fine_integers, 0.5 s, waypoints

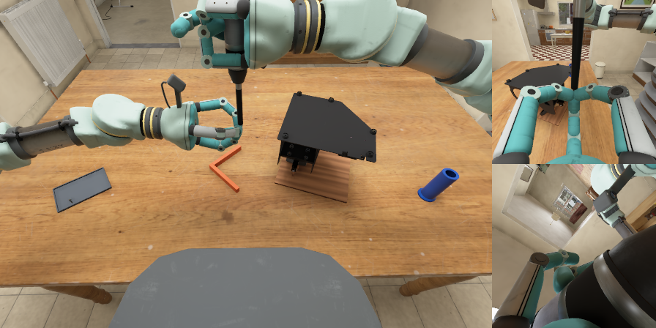R 424 87 475, 0 100 -1, -99 0 -16, 2, tips 0 0 136, -4 -3 83, 14 -16 80. L 440 3 291, 0 -100 -10, -87 -5 50, 0, tips 0 8 131, 6 -4 132, -6 -3 131. Base. Camera 103 0 596, 63 -1 -77, -1 -100 0
42414,8716,47549,-12895,10997,10832,190,0,34,13587,-449,-289,8251,1379,-1608,7976,44038,255,29147,14998,-8656,7834,0,0,768,13148,616,-437,13158,-594,-341,13114,0,0,0

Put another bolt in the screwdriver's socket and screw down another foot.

42426,8766,48747,-12916,10971,10805,382,0,40,13588,930,1809,2259,-2121,192,2076,44053,306,28996,15024,-8649,7823,0,0,476,12963,219,-127,12871,-109,-37,12752,-4,-8,3
